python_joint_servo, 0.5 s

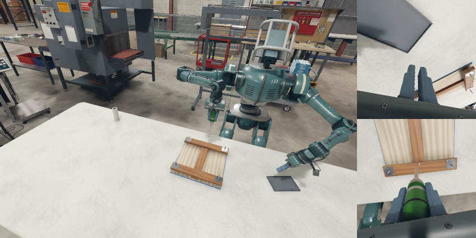R joints 101 61 -90 121 99 -95 54, 383 -241 1020, 1 0 -100, 10 -99 0, 31. L joints 58 50 -67 94 92 -68 81, 480 173 861, 3 -49 -87, 71 -60 37, 8. Torso joints 391. Base. Camera 1263 -159 1595, -78 -26 -56, -34 94 4
right.servo_j([1.759, 1.064, -1.572, 2.105, 1.726, -1.659, 0.948])
right.gripper.move(0.031)
left.servo_j([1.005, 0.874, -1.176, 1.641, 1.611, -1.194, 1.415])
left.gripper.move(0.008)
torso.move(0.391)
base.move(0.000, 0.000, 0.000)

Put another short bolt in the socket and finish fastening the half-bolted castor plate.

right.servo_j([1.724, 1.407, -1.541, 2.117, 1.681, -1.704, 0.307])
right.gripper.move(0.000)
left.servo_j([1.165, 0.808, -1.351, 1.502, 1.377, -1.412, 1.031])
left.gripper.move(0.009)
torso.move(0.388)
